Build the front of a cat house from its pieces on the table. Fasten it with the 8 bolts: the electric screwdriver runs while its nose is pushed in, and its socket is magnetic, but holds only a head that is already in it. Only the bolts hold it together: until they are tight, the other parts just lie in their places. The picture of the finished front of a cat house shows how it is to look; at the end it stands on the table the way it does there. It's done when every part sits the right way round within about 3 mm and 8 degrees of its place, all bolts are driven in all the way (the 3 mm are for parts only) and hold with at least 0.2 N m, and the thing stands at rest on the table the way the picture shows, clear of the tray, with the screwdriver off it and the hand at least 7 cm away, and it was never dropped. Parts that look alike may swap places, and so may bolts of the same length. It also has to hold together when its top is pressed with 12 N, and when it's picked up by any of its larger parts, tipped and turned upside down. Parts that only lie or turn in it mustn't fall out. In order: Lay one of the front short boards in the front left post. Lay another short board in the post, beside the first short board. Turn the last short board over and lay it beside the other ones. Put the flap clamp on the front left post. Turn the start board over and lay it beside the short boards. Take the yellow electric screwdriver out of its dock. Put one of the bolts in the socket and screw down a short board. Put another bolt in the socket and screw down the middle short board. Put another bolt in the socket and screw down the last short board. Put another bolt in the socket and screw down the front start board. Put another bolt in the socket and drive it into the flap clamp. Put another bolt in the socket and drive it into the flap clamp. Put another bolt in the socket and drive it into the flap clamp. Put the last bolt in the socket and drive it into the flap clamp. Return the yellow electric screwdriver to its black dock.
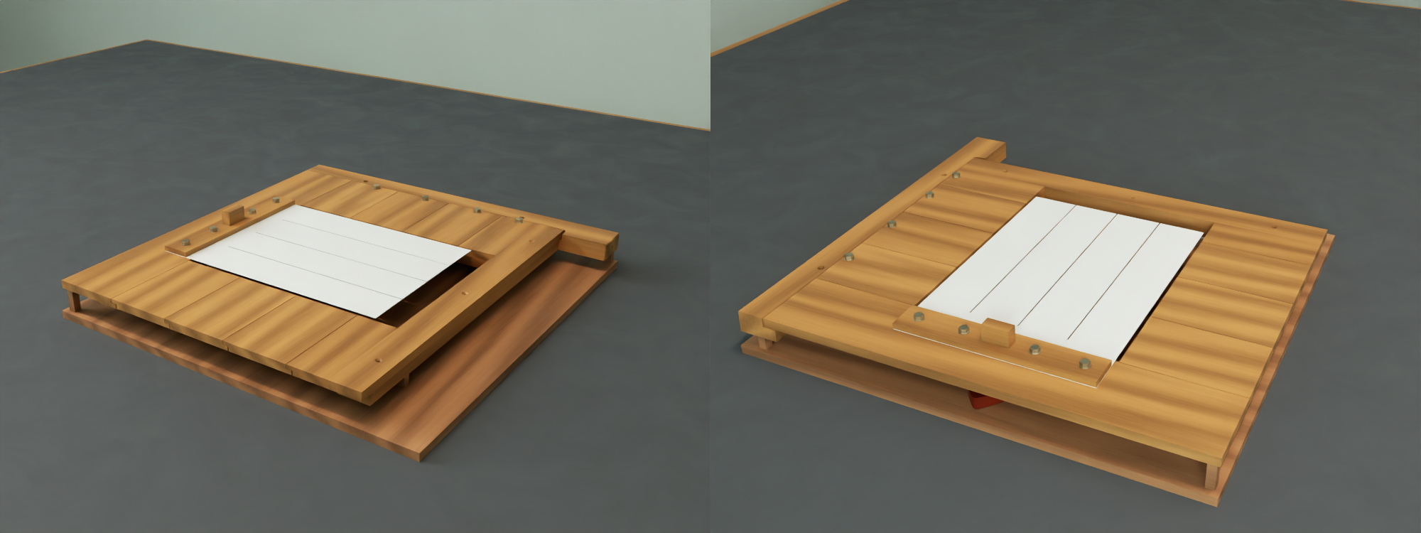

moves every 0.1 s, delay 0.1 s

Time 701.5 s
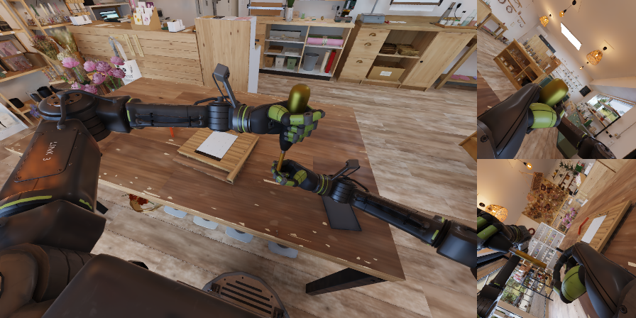C547 R525592320411481458457499590000t518541607i520551608m507545562r490543556l478542551e617579260 L535542307549493413414515451000t536437602i520465572m505466572r491471567l479472566e417546323 E517547

hold
hold
hold
Li501492484
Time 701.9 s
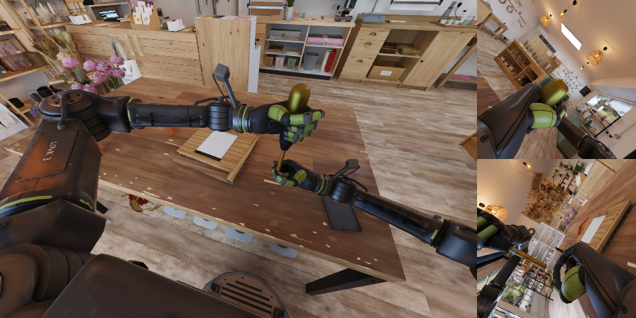C547 R525592320411481458457500590000t518541607i520551608m507545562r490543556l478542551e616579259 L535542307549493413414515451000t536437602i520465572m505466572r491471567l479472566e417546322 E517547

hold
Lm501489484
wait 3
L500496499
L500492499r498486487
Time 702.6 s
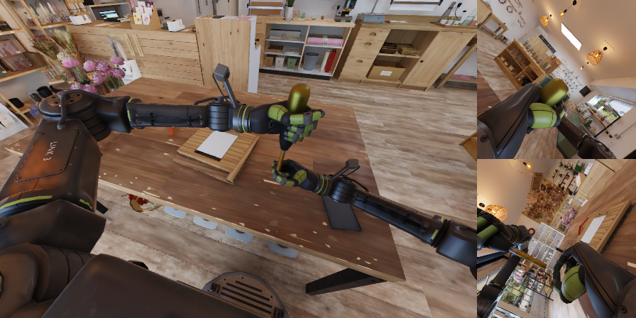C547 R525592320411481458457500590000t518541607i520551608m507545562r490543556l478542551e617579259 L535542307549493413414515451000t536437602i519465572m506466571r492471567l479472566e417546322 E517547

L501486501501499500500m500489484
L504480506501497500500
R499498498501499500500m500500501 L508477514501495500500
R497498495503498499500t500501498i500500499m500499505r500498504l501498502 L513476522501493500500i502492484
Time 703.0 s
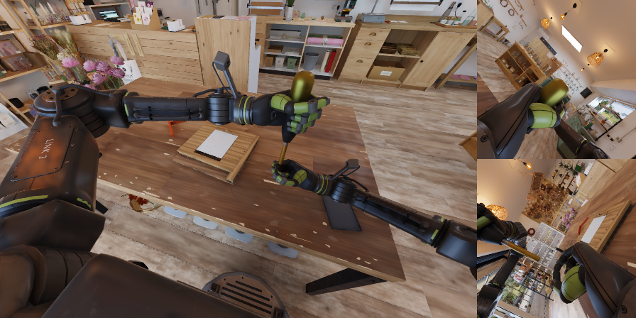C547 R525592320411481458457499590000t518541607i520551608m507545562r490543556l478542551e617579259 L536536309551493415416515448000t536437602i519465572m506466571r491471567l479472566e417543322 E517547

R494497491506497499500t500496499i499505500m500501507r500496505l501498506 L517478528500491500500
R490495486509494498500t500495500i499507501m500499509r500498509 L520481532500490500500
R487493482512492497500i499506501m499499507l500499503 L519483531500490500500r498485488
R485492478515491497500l500500502 L517484527501490500500
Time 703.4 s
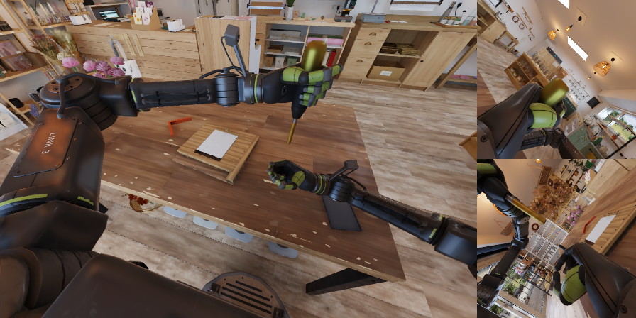C547 R521591316414488450451491587000t518538606i519556608m507544571r490540563l479540556e616578260 L544528322562492422423515438000t536437602i520465572m506466571r491471567l479472566e423539324 E517547

R485492476516490497500m500500502l500500502 L513487521501492501500
R485492476516489497500t500499500r500500501l500500502 L508491513501495501500m499489484
R486494477516489497500 L504494507500497501500
R488496478516490497500l500500501 L501496502500498500500
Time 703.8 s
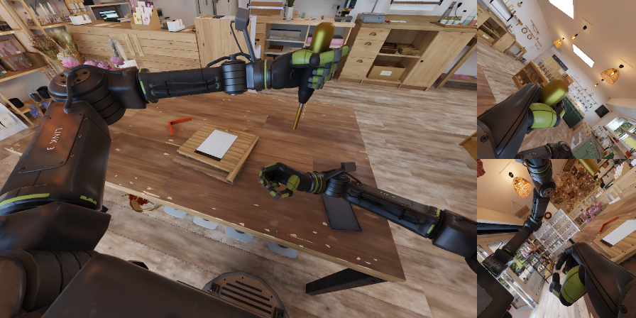C547 R516589305422504437438475574000t518536606i519558608m506544574r490540566l479540559e615576263 L550524331569493428429515431000t536437602i520465572m505466572r491471567l479472566e428536325 E517547

R490498479515490498500
R491499479515489499500
R491501479516489499500
R492501479516489499500
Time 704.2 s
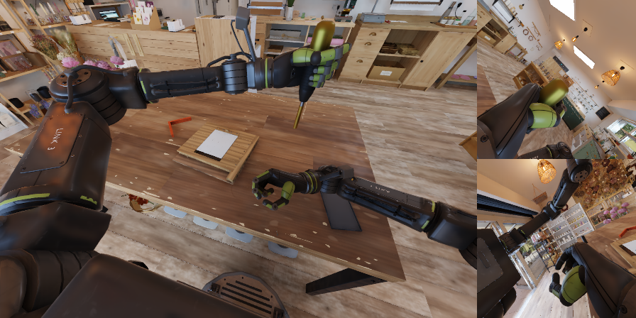C547 R512589296433522429427461557000t518536606i519558608m507544574r490540566l478540559e613574266 L550523331570492429430515430000t536437602i520465572m505466572r491471567l479472566e428536325 E517547

R493501478515489500500 L500499499501500501500m500489484
R494502479515489500500
R495503481515488500500
R497503481514488501500
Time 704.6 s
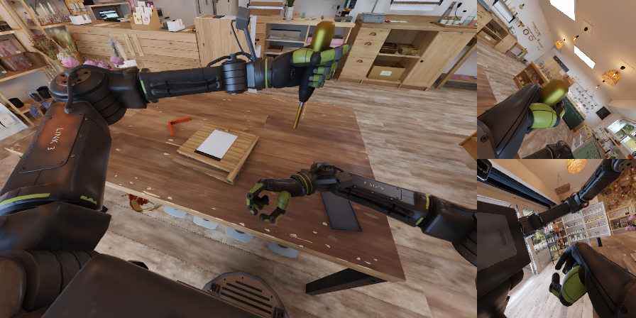C547 R510591287445539426420451534000t518536606i519558608m507544574r490540566l478540559e611573269 L550524332570493429430515430000t536437602i520465572m505466572r491471567l479472566e428536325 E517547

R498504481514488501500
R499504482514488501500
R499504482514488501500 Li501492484
R500505483514488502500 Lm501489484
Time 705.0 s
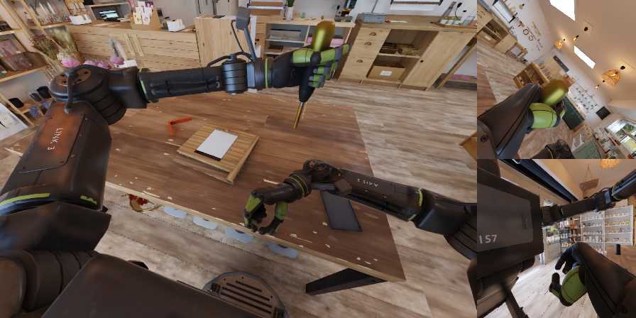C547 R510594280458553427417445508000t518536606i519558608m507544574r490540566l478540559e609571272 L550524332570493429430515430000t536437602i520465572m505466572r491471567l479472566e428536325 E517547

R501505484514487502500
R502506486514487502500
R502506487513487503500
R503506487513486503500
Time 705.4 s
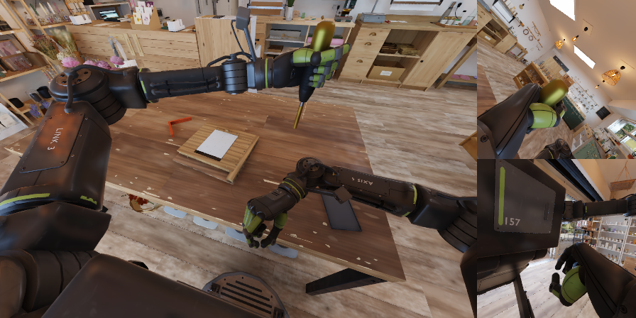C547 R511597274469567432420444481000t518536606i519558608m507544574r490540566l478540559e607570275 L550524332570493429430515430000t536437602i519465572m506466571r491471567l479472566e428536325 E517547

R503506487513486502500
R504507487512487502500
R504507488512486503500
R505507490512485504500 Lm500489484
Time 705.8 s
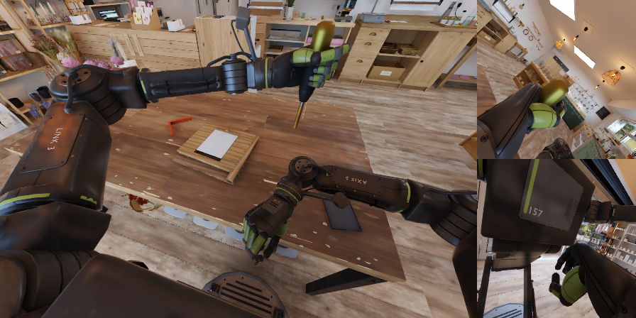C547 R513601269479578440428447455000t518536606i519558608m507544574r490540566l478540559e604569278 L550524332570493429430515430000t536437602i519465572m506466571r491471567l479472566e428536325 E517547

R506507492512485504500
R507508493511486503500 Li502492484
R507507493511486503500
R507507493511485503500 L500498498
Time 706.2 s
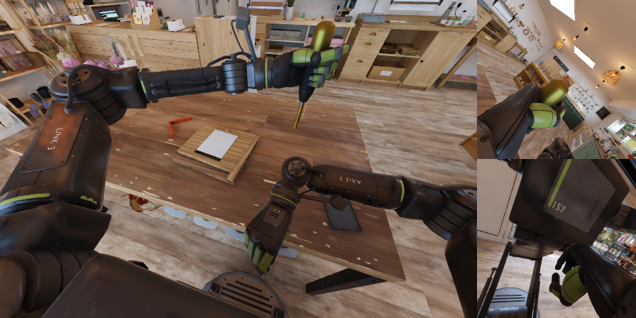C547 R516605266487586451443453432000t518536606i519558608m507544574r490540566l478540559e601568280 L550524332570493429430515430000t536437602i520465572m506466572r491471567l479472566e428536325 E517547

R507507494510484503500
R507508495510484503500
R507508497510484504500 Lm499489483l499489481
R507507498509484503500
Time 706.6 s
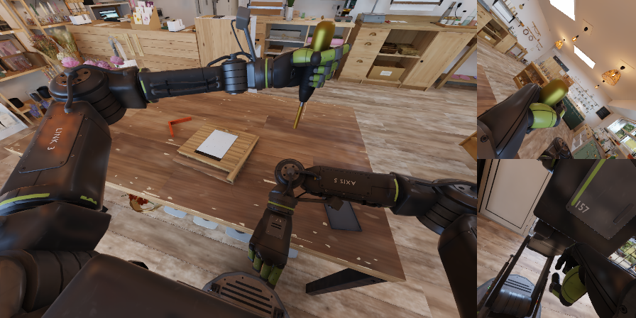C547 R519609265492592463464462415000t518536606i519558608m507544574r490540566l478540559e598567282 L550524331570493429430515430000t536437602i520465572m506466572r491471567l479472566e428536325 E517547

R508507498508484503500
R508507498509484503500
R508507499509484503500
R507506500508483503500
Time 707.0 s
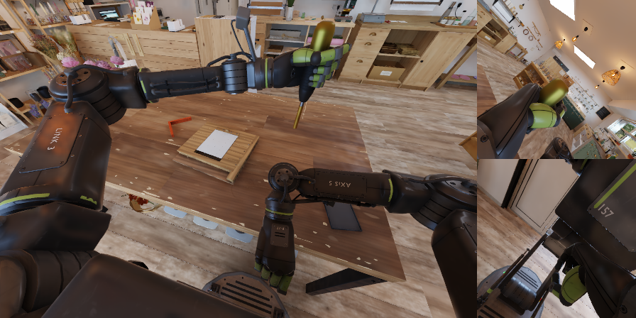C547 R523613265495596473487473405000t518536606i519558608m507544574r490540566l478540559e596566284 L550524331570493429430515430000t536437602i520465572m505467571r491471567l479472566e428536325 E517547

R507506501507483503500 Lm500489484
R507506503507483502500 Ll500489481
R507506504507483502500
R507506504507483502500
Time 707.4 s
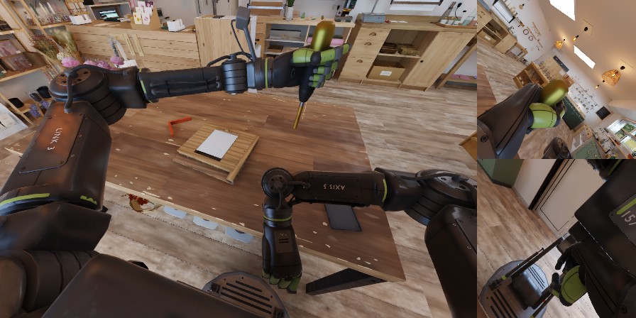C547 R526616267497598483513483402000t518536606i519558608m507544574r490540566l478540559e592565286 L550524331570493429430515430000t536437602i520465572m505466571r491471567l479472566e428536325 E517547

R507506504507482502500
R507505504507482502500
R506504505506482502500
R505504506506483501500 Li501492484
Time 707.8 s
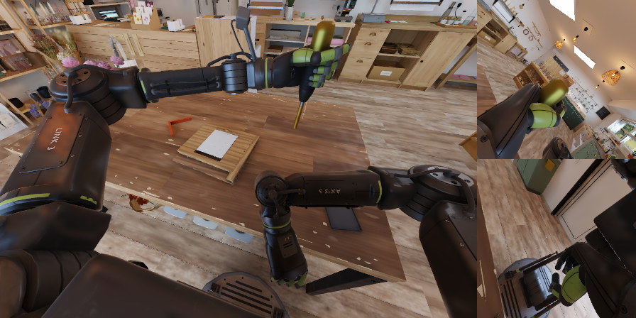C547 R529619269497600492539494408000t518536606i519558608m507544574r490540566l478540559e590564288 L550524331570493429430515430000t536437602i520465572m505466571r491471567l479472566e428536325 E517547

R504504507506483501500e491489506 Lr499485488
R505504508506482500500e490480507 Lm501489484
R505504508505482500500
R504503508505482500500
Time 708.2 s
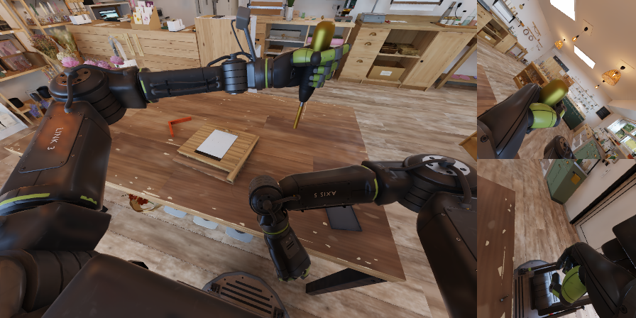C547 R531621273497600499561501421000t518536606i519558608m507544574r490540566l478540559e586560291 L550524331570493429430515430000t536437602i519465572m506466571r492471567l479472566e428537325 E517547

R504503508505482500500 Lm500489484
R503502509505482499500e488484506
R502502509504482499500e486478506
R501502509504482498500
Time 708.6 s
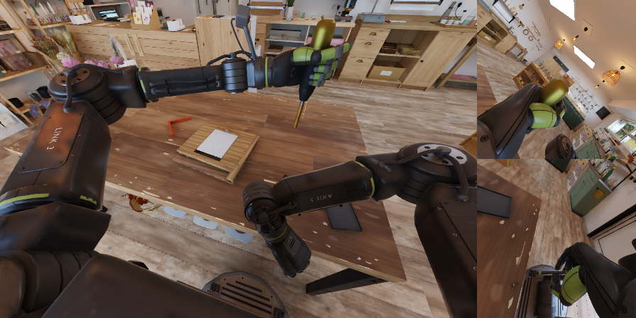C547 R532621278497600505580505441000t518536606i519558608m507544574r490540566l478540559e582553292 L550522332570493429430515430000t536437602i519465572m506466571r492471567l479472566e428535324 E517547

R501502510504482498500
R501504509504482498500
R501504509504482498500
R500504510504482497500 Li502492484r498486488
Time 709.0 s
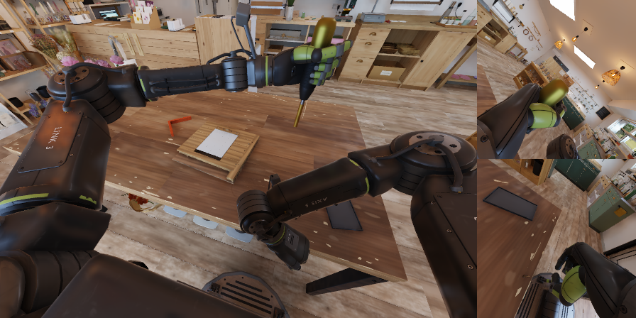C547 R533623283498599510593506465000t518536606i519558608m507544574r490540566l478540559e577550294 L550522332570493429430515430000t536437602i519465572m506466571r492471567l479472566e428535324 E517547

R499505510504482496500
R498505509504482496500
R499507508504484497500e492506502
R499509507503488498500e497513501
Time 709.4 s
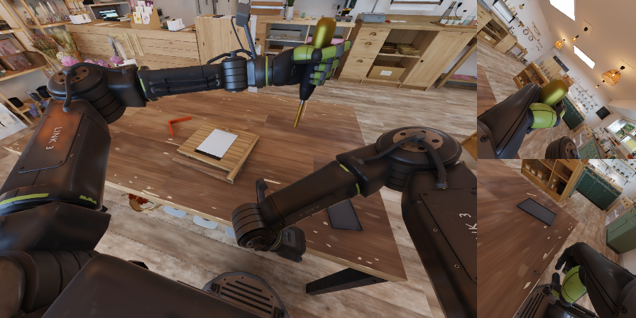C547 R532625288500599515600502491000t518536606i519558608m507544574r490540566l478540559e572549296 L550522331570493429430515430000t536437602i520465572m506466571r491471567l479472566e429535324 E517547

R500510504502492498500
R500508501501496499500
R500504499 Lm499489484
hold
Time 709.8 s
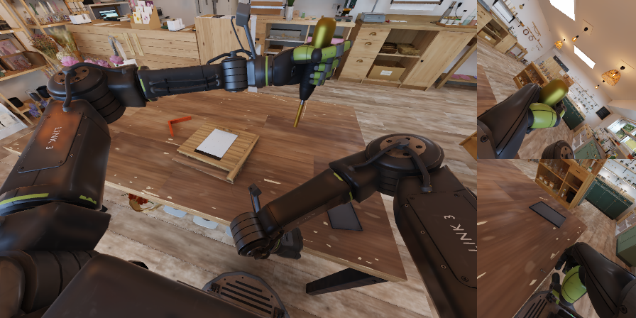C547 R532629290500599517600500502000t518536606i519558608m507544574r490540566l478540559e570552296 L550522332570493429430515430000t536437602i520465572m506466571r491471567l479472566e428535324 E517547

R500500499
Lm500489484
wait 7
Li501492484r498486487
hold
hold
hold
hold
hold
Lr498485488
hold
hold
hold
hold
Lm501489484
hold
Li502492484
hold
hold
hold
hold
Lm500489485
hold
hold
Lr499485488
hold
hold
hold
Lm499489484
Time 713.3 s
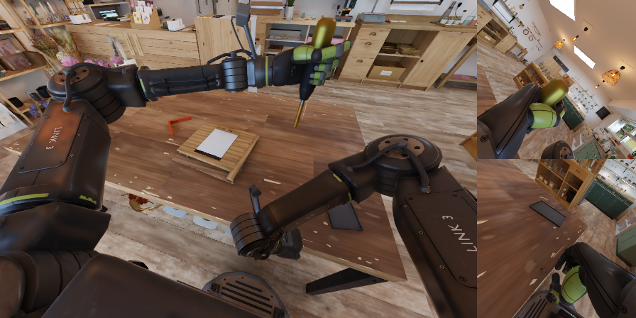C547 R532630290500599517600500501000t518536606i519558608m507544574r490540566l478540559e570553296 L550522332570493429430515430000t536437602i520465572m505466572r491471567l479472566e429535324 E517547

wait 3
Lm500489484
hold
Lr498486488
hold
R501500500
R501504504500502500500
R501508508500504500500
R501510509501504500500
R501510507
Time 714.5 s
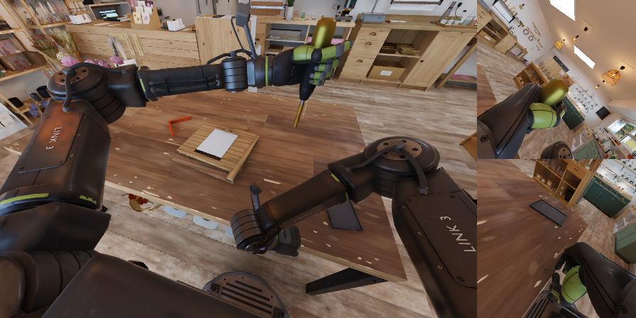C547 R532632292501599517600500498000t518536606i519558608m507544574r490540566l478540559e570554296 L550522332570493429430515430000t536437602i520465572m505466572r491471567l479472566e429535324 E517547

R500507503500501500500 Lr498486487
R500504500
R500502499 Li501492484
hold
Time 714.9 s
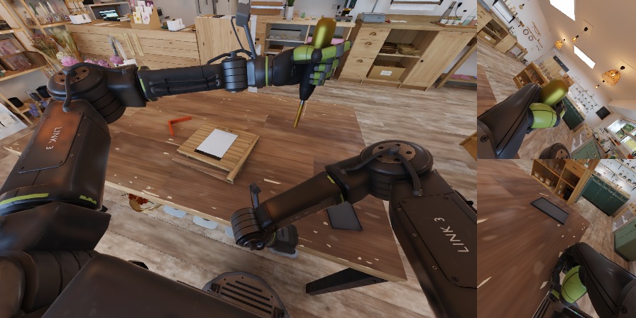C547 R532635294501599517600500496000t518536606i519558608m507544574r490540566l478540559e570556296 L550522331570493429430515430000t536437602i520465572m505466572r491471567l479472566e429535324 E517547

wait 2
Lm501489484
hold
Lr498485488
R501500499 Lm500489484
R501501499
hold
R500501499
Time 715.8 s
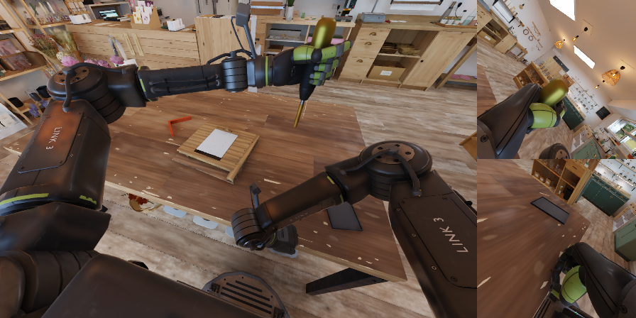C547 R532636294501599517600500496000t518536606i519558608m507544574r490540566l478540559e570556296 L550522332570493429430515430000t536437602i519465572m506466572r491471567l479472566e429535324 E517547

R500501499
R500501499
Rt500504500i501495500
hold
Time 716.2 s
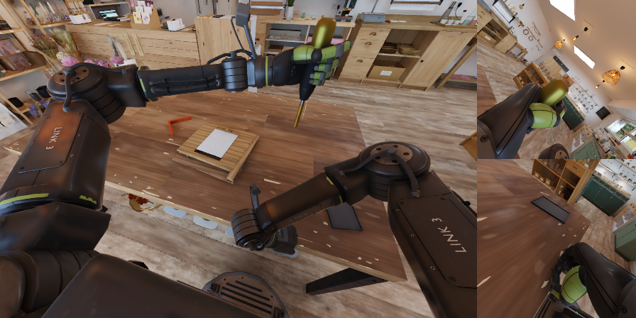C547 R532637294501599517600500496000t518536606i519558608m507544574r490540566l478540559e570557296 L550522332570493429430515430000t536437602i519465572m506466572r491471567l479472566e429535324 E517547

R501500499i500495500
Rt500503500i500497500 Lr499485488
R501501498t500499500i500499500
R500501498t500501498i500497498m500500499r500500498l501500499
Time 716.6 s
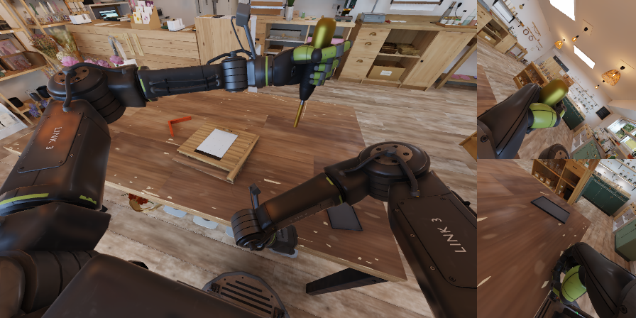C547 R532637294501598517600500496000t518539606i519553608m507544574r490540566l478540559e570557296 L550522332570493429430515430000t536437602i519465572m506466572r491471567l479472566e429535324 E517547

Rt501503498i501496497m500500497r500500497l501500497
hold
Rm500500497r500500497l500500498
Rm500500497r500500497l500500498
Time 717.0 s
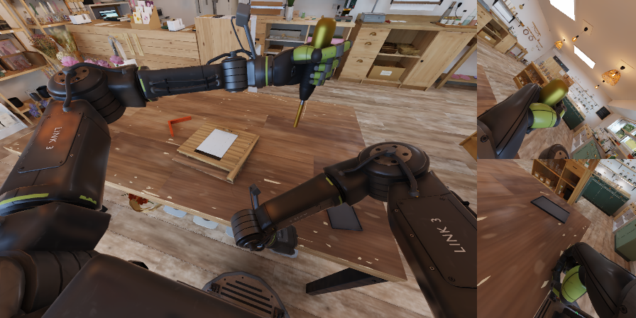C547 R532637294501598517600500496000t518539606i520552607m507544572r490540563l479540557e570557296 L550522332570493429430515430000t536437602i519465572m506466572r492471567l479472566e429535325 E517547

Rt500504498m500500497r500500497l500500498 Li502492484
Rm500500497r500500497l500501498
Rm500500497r500500497l500501498 Lm499489484
Rm500500497l500501498
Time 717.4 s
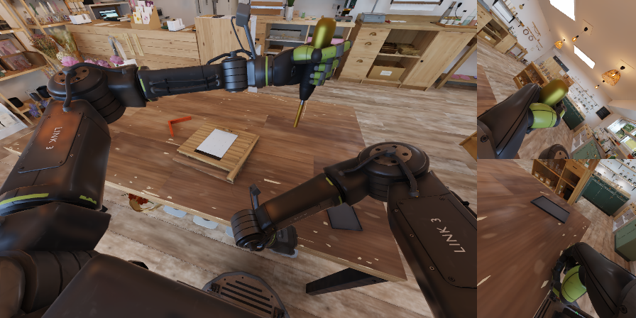C547 R532637294501598517600500496000t518539605i520552607m507544568r490540560l479540554e570557296 L550522332570493429430515430000t536437602i520465572m506466572r492471567l479472566e429535325 E517547

Rm500500497r500501498l500501498 Lr498486487
Rm500500497l500501498 Ll499489481
R501499499m500501498r499501498 Lm500489484
R501496500r499501499e504503499
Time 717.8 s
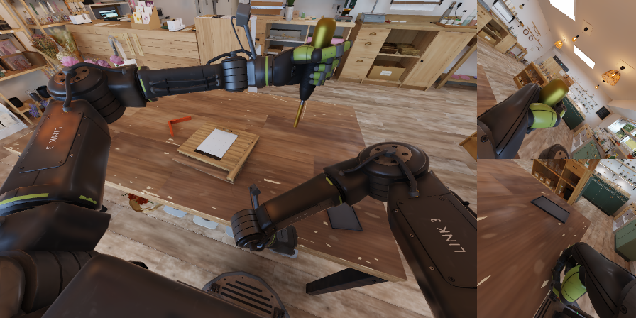C547 R532637294501598517600500496000t518539605i520552607m507544564r490541557l478542552e570557296 L550522332570493429430515430000t536437602i520465572m505466572r491471567l479472566e429535325 E517547

R502493504m500501499
R504491512t500503499r500502499
R506490521
R508492526i500496498
